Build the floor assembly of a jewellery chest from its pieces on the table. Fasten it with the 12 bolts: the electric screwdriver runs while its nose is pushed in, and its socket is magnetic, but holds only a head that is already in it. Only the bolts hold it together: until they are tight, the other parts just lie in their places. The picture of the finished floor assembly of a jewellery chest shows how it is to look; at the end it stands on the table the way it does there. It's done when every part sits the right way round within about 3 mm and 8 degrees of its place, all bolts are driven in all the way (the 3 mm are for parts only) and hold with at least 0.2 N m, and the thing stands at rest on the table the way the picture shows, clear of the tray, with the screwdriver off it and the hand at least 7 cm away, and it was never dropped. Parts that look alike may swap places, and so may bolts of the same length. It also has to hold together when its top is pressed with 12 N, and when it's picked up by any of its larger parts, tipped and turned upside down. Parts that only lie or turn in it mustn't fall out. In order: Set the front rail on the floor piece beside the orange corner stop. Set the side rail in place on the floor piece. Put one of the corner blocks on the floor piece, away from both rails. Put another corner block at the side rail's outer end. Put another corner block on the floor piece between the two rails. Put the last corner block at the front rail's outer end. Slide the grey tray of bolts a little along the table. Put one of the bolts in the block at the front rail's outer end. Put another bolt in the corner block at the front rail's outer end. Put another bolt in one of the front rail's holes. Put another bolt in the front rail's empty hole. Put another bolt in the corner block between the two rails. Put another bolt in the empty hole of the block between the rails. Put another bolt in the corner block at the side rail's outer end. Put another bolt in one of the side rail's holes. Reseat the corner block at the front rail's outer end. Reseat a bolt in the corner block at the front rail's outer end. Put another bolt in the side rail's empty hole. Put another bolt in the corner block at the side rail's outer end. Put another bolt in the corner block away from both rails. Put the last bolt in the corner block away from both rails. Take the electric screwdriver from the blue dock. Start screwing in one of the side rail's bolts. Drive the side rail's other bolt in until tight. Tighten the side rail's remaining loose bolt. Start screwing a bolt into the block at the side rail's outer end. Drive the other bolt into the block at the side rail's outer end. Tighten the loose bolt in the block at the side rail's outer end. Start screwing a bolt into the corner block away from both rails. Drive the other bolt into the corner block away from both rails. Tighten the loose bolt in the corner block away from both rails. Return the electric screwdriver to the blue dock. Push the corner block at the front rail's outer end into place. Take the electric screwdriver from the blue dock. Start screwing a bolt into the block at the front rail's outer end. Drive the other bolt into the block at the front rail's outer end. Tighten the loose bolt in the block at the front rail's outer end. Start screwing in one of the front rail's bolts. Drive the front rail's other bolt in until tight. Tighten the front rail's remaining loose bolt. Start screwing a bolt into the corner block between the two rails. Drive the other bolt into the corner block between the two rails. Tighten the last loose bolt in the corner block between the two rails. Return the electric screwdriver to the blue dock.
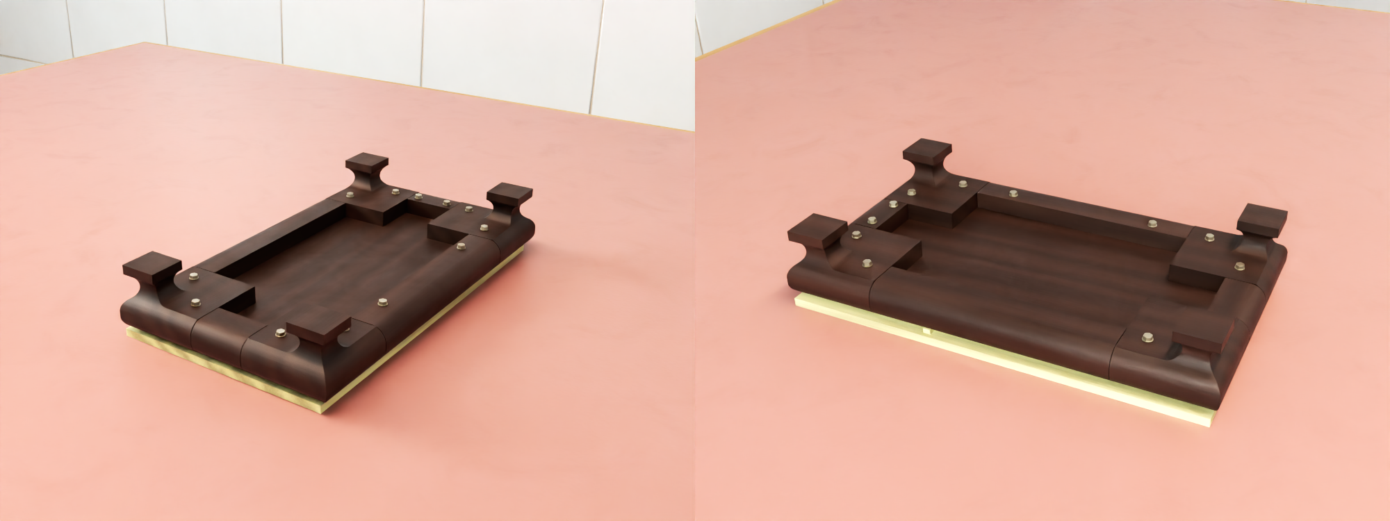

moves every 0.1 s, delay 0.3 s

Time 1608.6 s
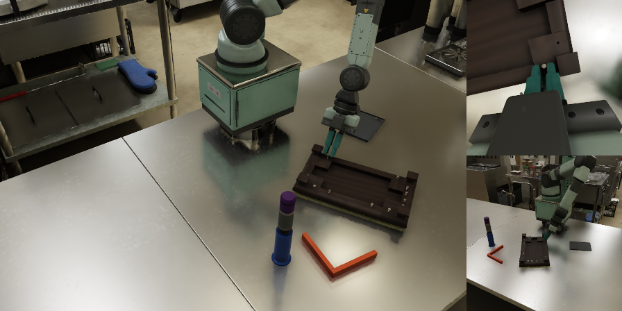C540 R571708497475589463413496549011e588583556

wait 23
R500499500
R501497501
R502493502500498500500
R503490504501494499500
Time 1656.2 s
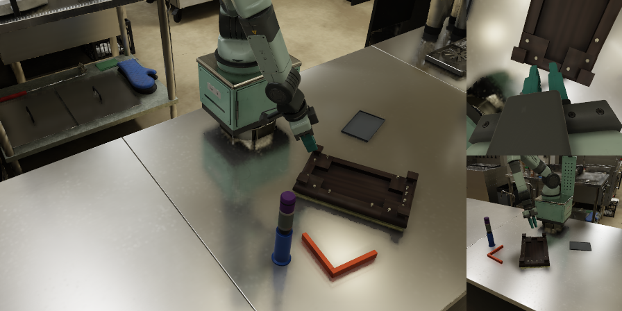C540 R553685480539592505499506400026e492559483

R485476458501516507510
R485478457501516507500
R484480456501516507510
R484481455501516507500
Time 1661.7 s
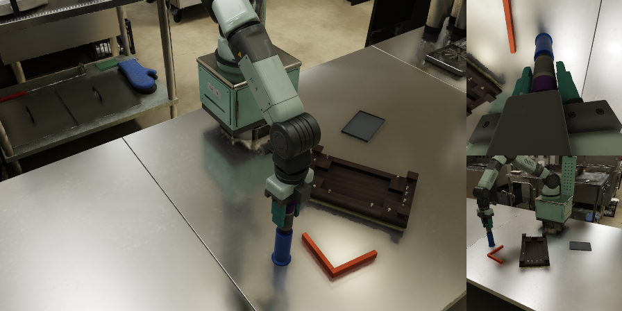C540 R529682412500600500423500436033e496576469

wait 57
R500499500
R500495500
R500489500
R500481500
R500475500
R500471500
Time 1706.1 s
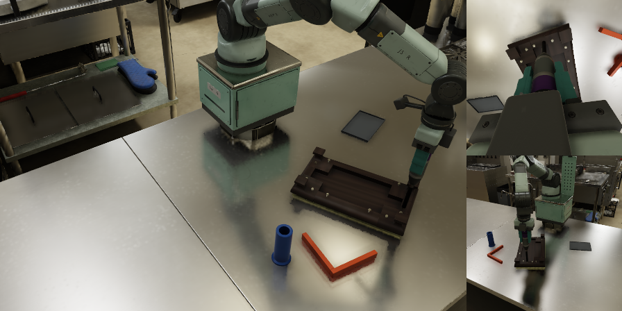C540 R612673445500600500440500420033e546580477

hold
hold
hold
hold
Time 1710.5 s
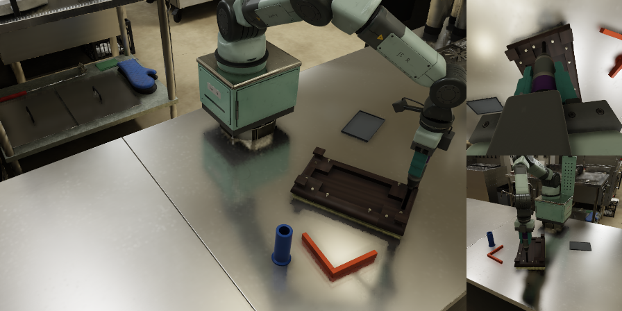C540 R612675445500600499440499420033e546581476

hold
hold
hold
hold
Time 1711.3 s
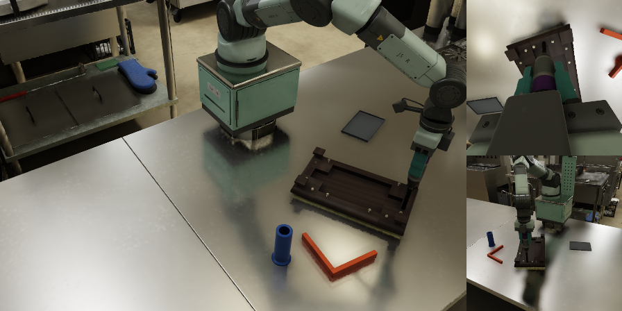C540 R612676445500600500440500420033e546581476

hold
hold
hold
hold
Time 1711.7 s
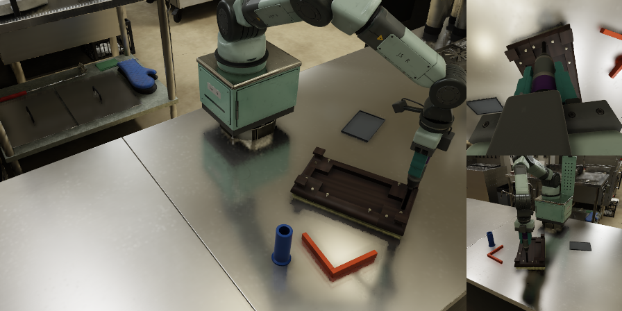C540 R612676445500600499440500420033e546581476

hold
hold
R499504501500499500500
R499502501500497500500
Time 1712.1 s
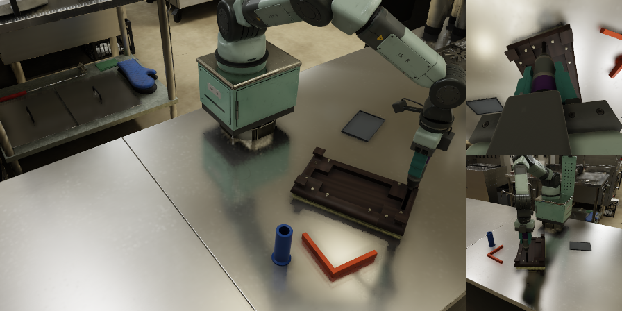C540 R612676445500600499440500420033e546581476

R500497500501496500500
R500491500
R501487500
R502484501
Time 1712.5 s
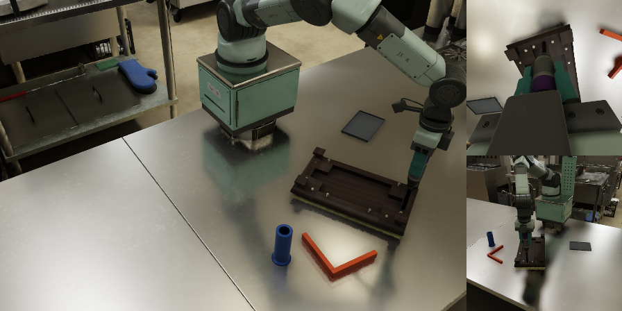C540 R612675445500600499443499418033e546580476

R503488504
R507489509501502501500
R509490511502503501500
R508495510501503500500
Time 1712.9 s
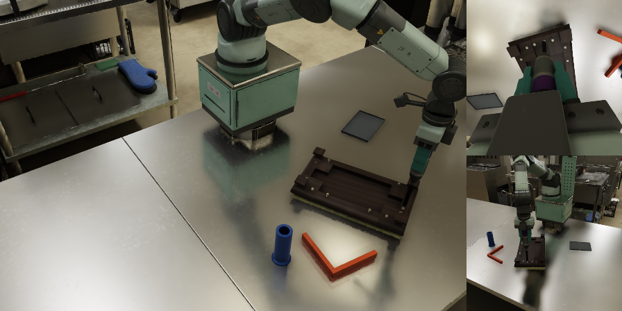C540 R612670446500600500444500417033e545578478

R506500507501502500500
R503501504
hold
hold
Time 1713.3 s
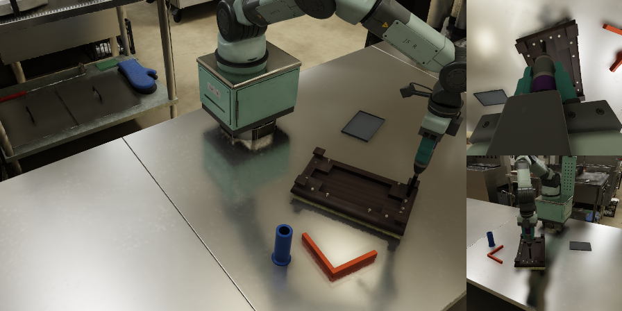C540 R616668450499600502440501420033e548578479

hold
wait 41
R500501500
R500503500
R499506500500500499500
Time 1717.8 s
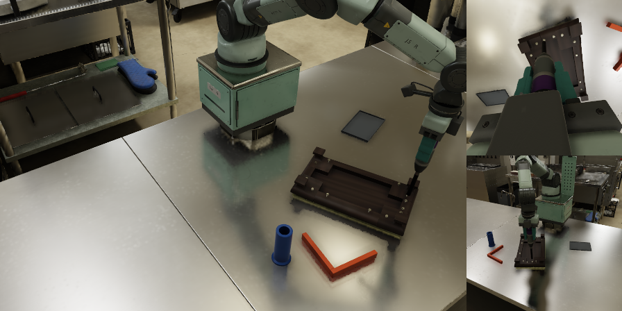C540 R616668450499600502440501420033e548578479

R499507500
R499507500
R500506500
R500504500
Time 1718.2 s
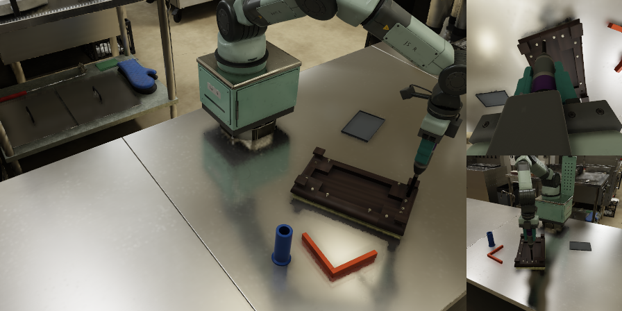C540 R616671450500600502440502420033e548579479

R500502501499500500500
hold
hold
R499500500
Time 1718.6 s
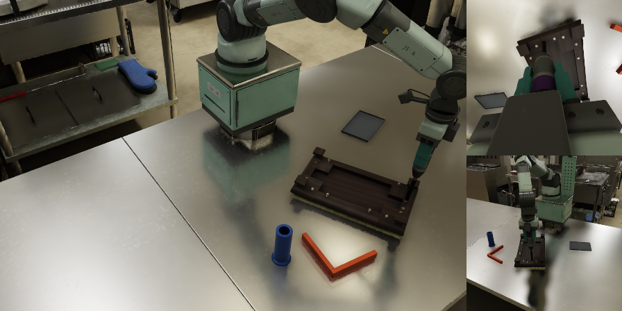C540 R616673450500600502440502420033e548579478

hold
R500500500499500500500
hold
R500500501
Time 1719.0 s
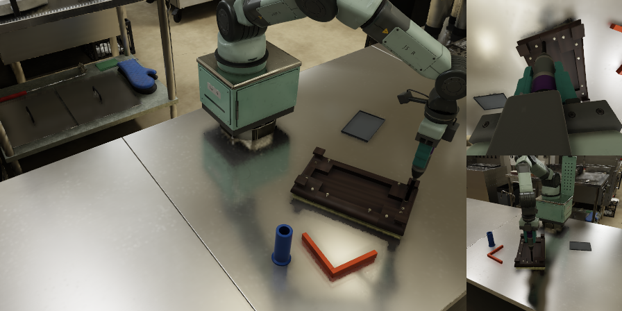C540 R615673451500600501440501420033e548579479

hold
R500501501499500500500
R500502501
R499504501e499503497
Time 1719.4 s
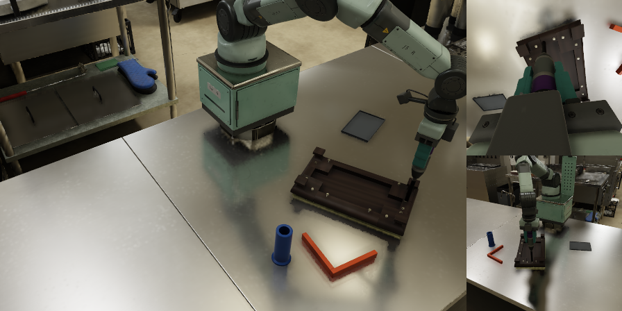C540 R615673451500600501440501420033e548579479

R499505501
R499506501
R499507501
hold
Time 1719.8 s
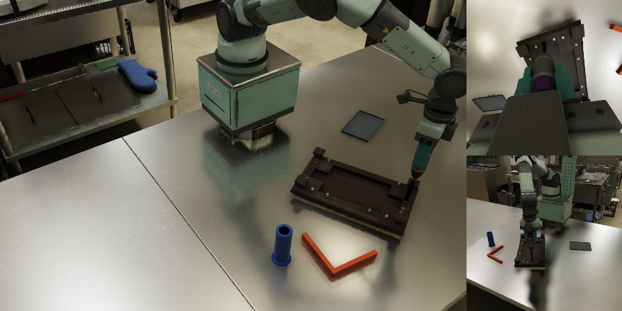C540 R615674451500600500440500420033e548579479

R500505500
hold
hold
hold
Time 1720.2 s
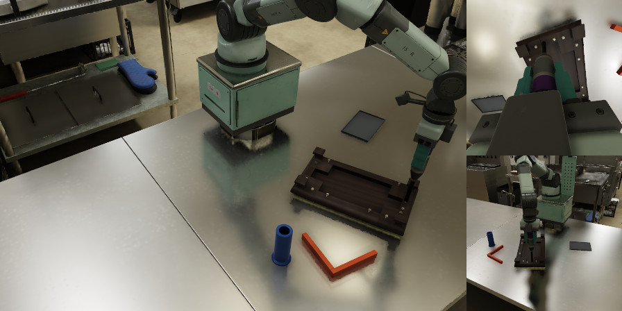C540 R615675451500600500440500420033e548579478

hold
hold
hold
hold
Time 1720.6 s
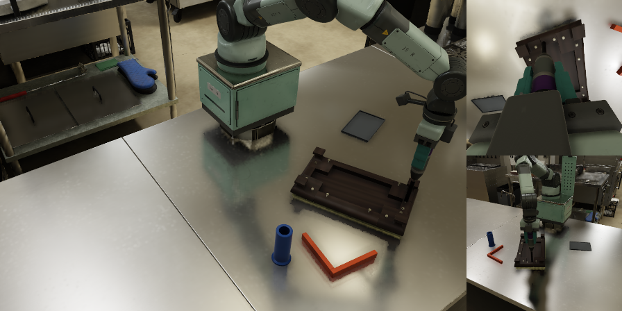C540 R615675451500600500440500420033e548579478

hold
hold
hold
hold
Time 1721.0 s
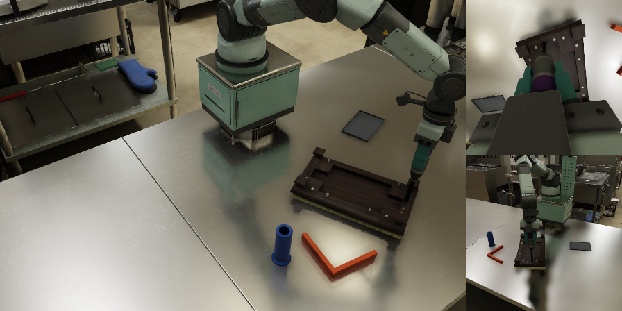C540 R615675451500600500440500420033e548579478

hold
hold
hold
hold
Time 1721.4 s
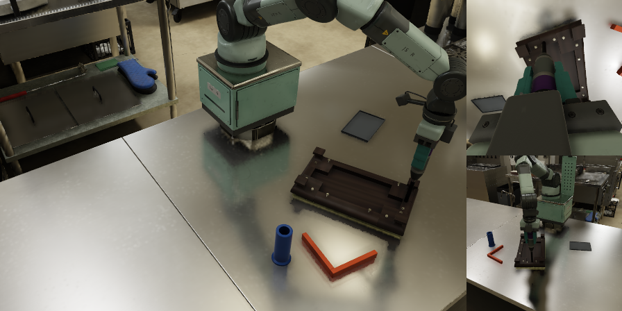C540 R615675451500600500440500420033e548579478

R500504500
R500505500
hold
R499505501
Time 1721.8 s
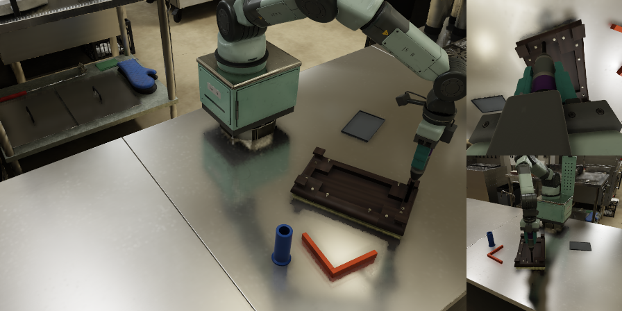C540 R615675451500600500440500420033e548580478

hold
hold
hold
hold
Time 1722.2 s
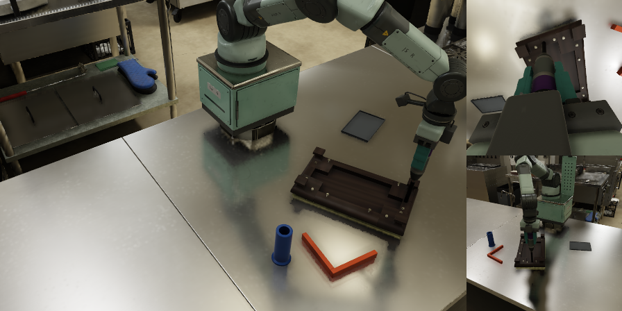C540 R615676451500600500440500420033e548579478

hold
hold
R499505500
hold
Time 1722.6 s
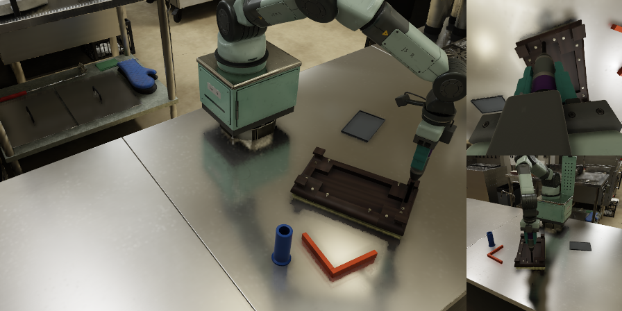C540 R615676451500600500441500419033e548580478

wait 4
R500505501
hold
hold
hold
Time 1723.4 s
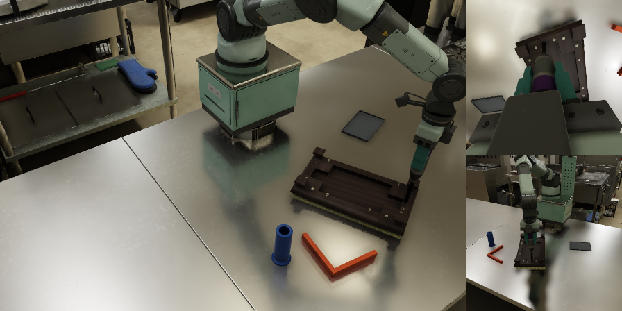C540 R615676451500600500440500420033e548580478

hold
R499505500
hold
hold
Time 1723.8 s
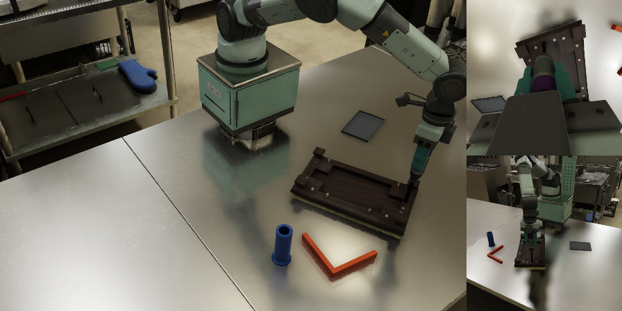C540 R615676451500600500440500420033e548580478

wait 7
R499504501500499500500
R499502501500496500500
R500496500500496500500
R500489500
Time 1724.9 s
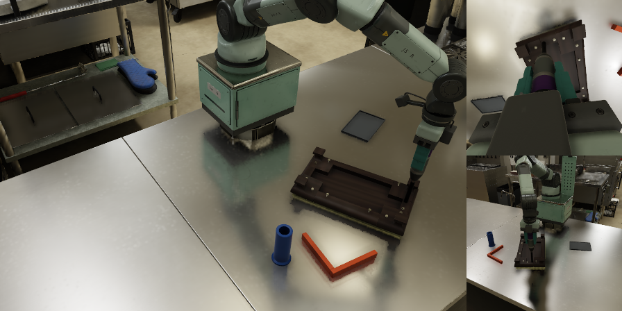C540 R615676451500600500441500419033e548580478

R501486500
R502486501
R503488504501501500500
R505489508502502500500
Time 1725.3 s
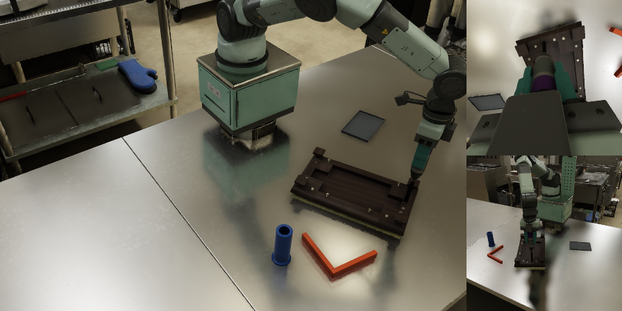C540 R615673451500600500443500418033e547578479

R506492509502503500500
R506497507
R504500504
R501500502500501500500
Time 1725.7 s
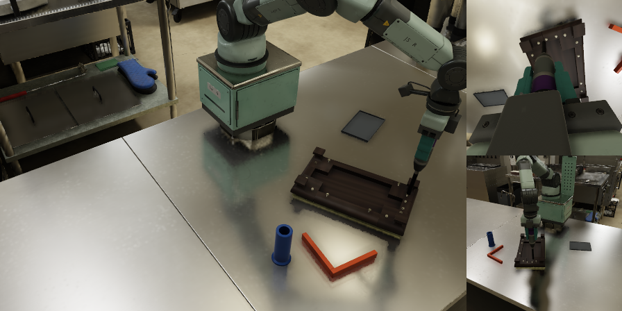C540 R617668454500600502442501419033e548576480

hold
hold
hold
hold
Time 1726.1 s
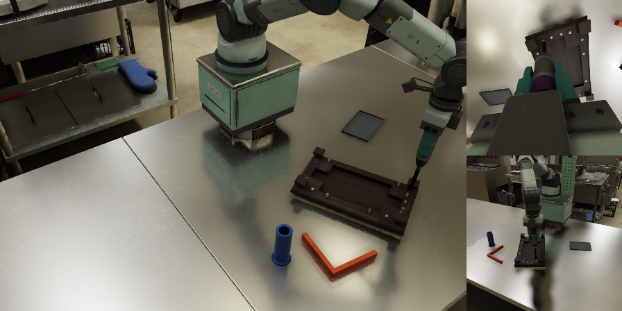C540 R618668455500600502440502420033e549576481

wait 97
R500501500
R500503501
R500505501
R500507501501500501500
R500507501
R500504501500500500500
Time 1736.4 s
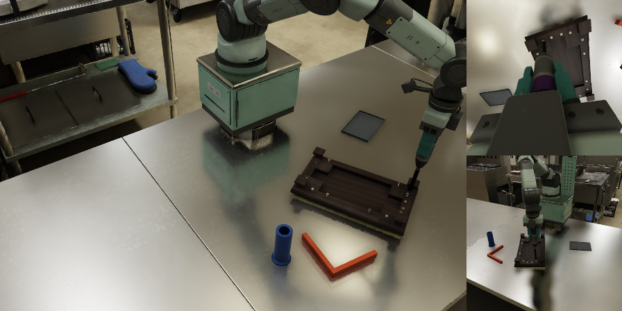C540 R618669455500600502440502420033e549577481

R500501500
R500500500499500500500
R500500500
R500500501
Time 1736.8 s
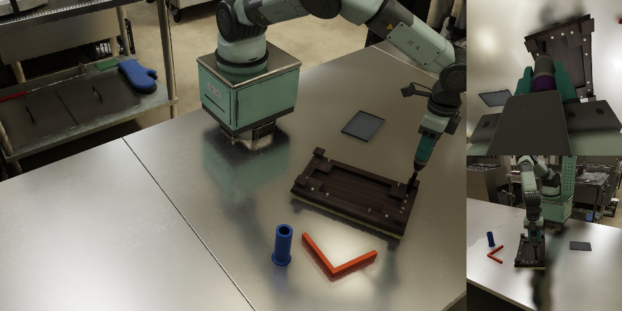C540 R618672456499600503440502420033e550578480

hold
R500500500499500500500
R500500500
R500500501
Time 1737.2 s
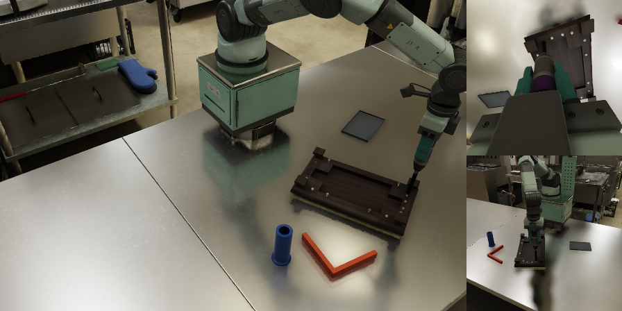C540 R618672456499600502440501420033e550578481

hold
R499501501499500499500
R499502501
R499503500500500500500
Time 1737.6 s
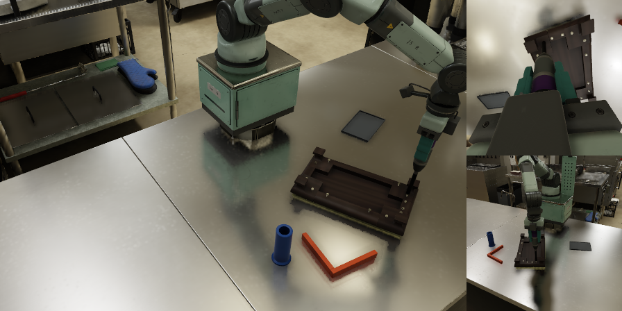C540 R618673456499600501440500420033e550578481

R499504501
R499506501
R499506501
hold
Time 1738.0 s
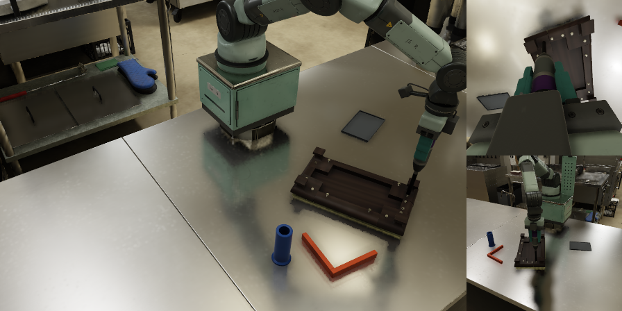C540 R618673456500600500440500420033e550577481

R499505501
hold
hold
hold
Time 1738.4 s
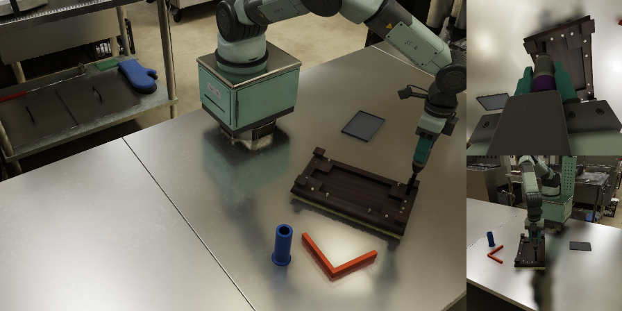C540 R618674456500600500440500420033e550577481

R500504500
hold
hold
hold
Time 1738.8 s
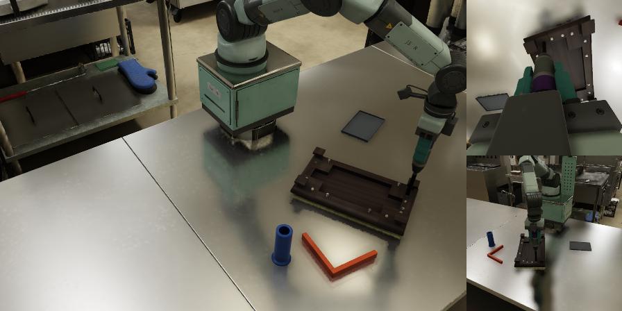C540 R618674456500600500440500420033e550577481

hold
R500504501
hold
hold
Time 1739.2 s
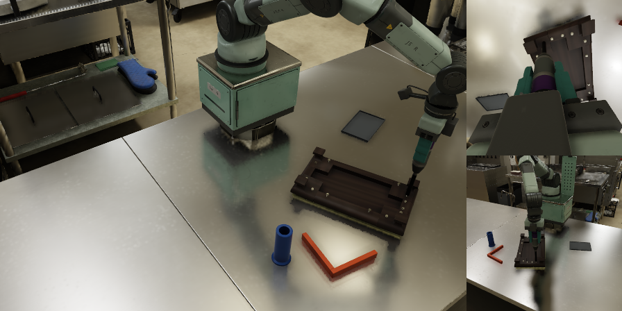C540 R618674456500600500440500420033e550578481

hold
hold
hold
hold
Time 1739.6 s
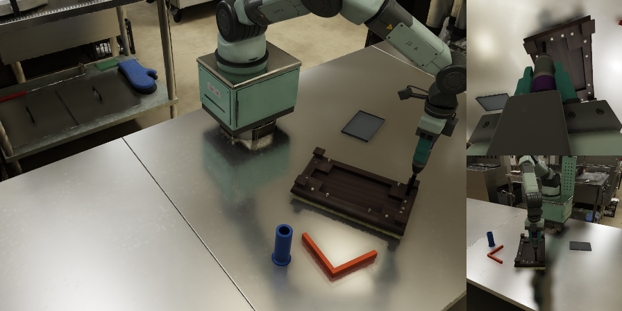C540 R618674456500600500440500420033e550578481

R499502501500498500500
R499500501500496500500
R500494500500496500500
R501488500
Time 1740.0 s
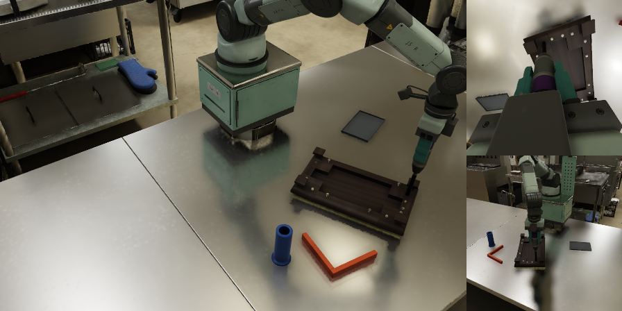C540 R618674456500600500441500419033e550577481

R501486499
hold
hold
hold
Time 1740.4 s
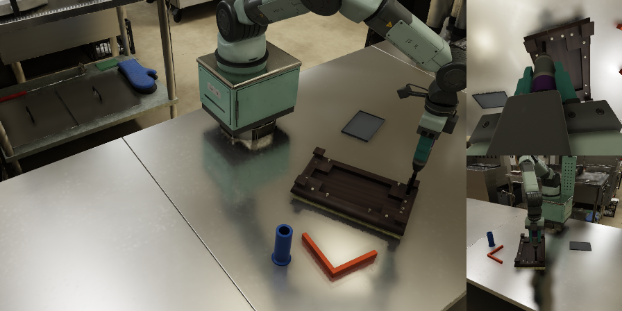C540 R618671456500600500444500417033e549576482

hold
R500499501
R500496503e497500498
R499492506501500500500
R496491513
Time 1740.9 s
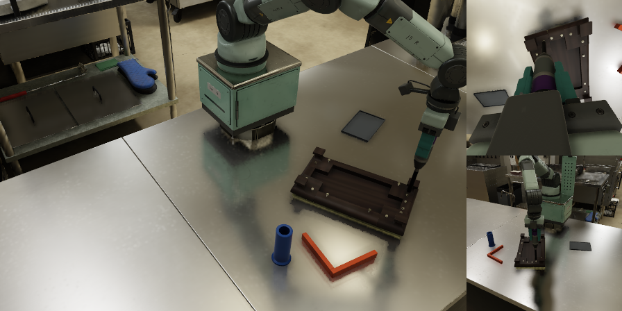C540 R618670457500600500444500417033e549576482

R495493519502500500500
R495496519
R496500513
R498501507
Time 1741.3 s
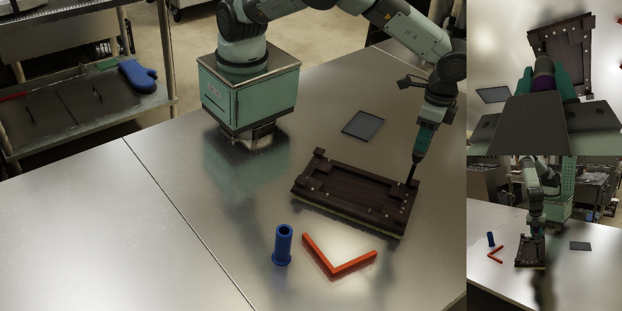C540 R616667462500600501444501417033e547573482

hold
hold
hold
hold
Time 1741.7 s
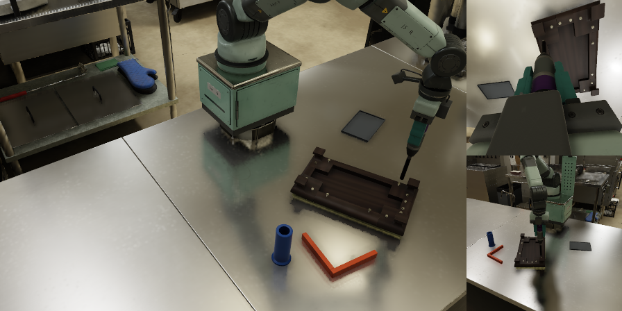C540 R615668465500600502444502417033e546571484

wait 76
R500500500
R500502501
R500505501
R500507501
R500507501
R500506501
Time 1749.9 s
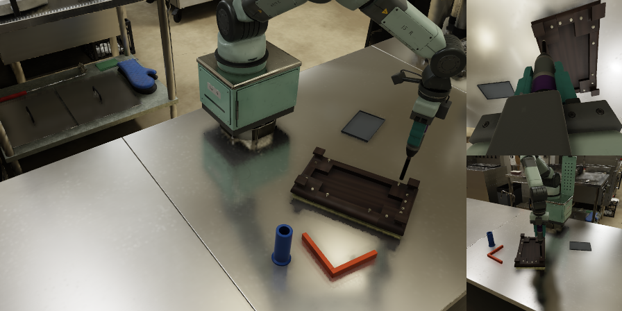C540 R615670466500600502444501417033e547571483

R499503501
R499501501
R500500500
R500500500499500500500
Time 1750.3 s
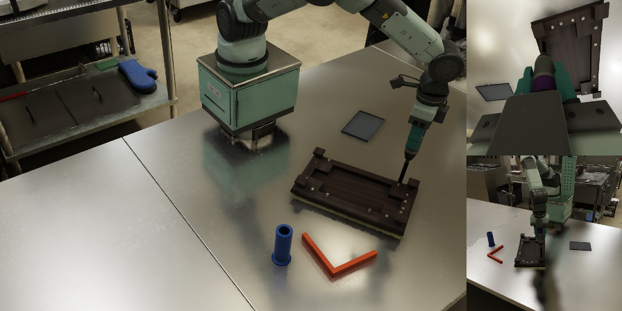C540 R615672466500600502444502417033e547572483

hold
R500499501
R500500501
R501500501499500500500
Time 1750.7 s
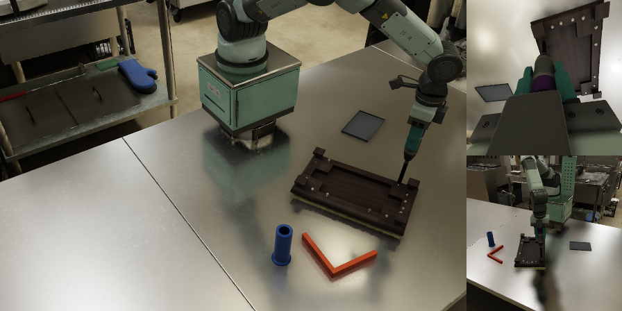C540 R615672466500600501444501417033e547572483

R500500501
R500501501
R499502500
R499503500
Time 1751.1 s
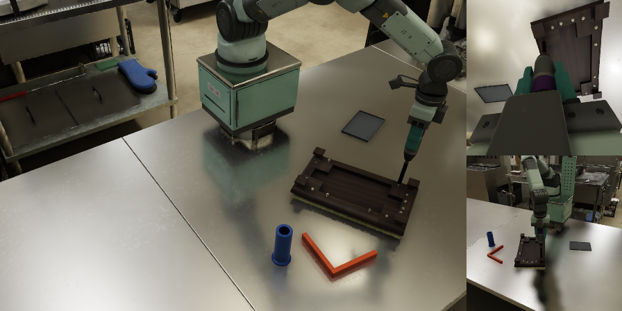C540 R615672467500600500444500417033e548572484

R499504500
R499506501
R499506501
R499506501500500500500
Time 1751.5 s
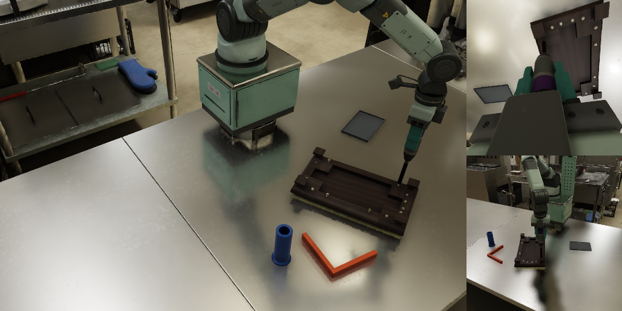C540 R615673466500600500444500417033e548572484

hold
hold
hold
R499504500
